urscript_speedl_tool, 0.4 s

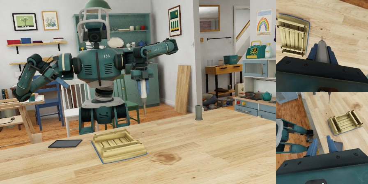R -403 153 1327, 70 71 8, 20 -8 -98, 32. L 12 215 1292, 0 100 0, 93 -1 37, 30. Base. Camera 447, -1 16 99, 100 8 0

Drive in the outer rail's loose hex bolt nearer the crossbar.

speedl(in_tool([0.000, 0.000, 0.000, 0.00, 0.00, 0.00]), a=5) # right
rq_move(181) # right
speedl(in_tool([0.035, -0.206, 0.061, 0.00, 0.00, 0.52]), a=5) # left
rq_move(253) # left
set_base([0.000, 0.000, 0.000])
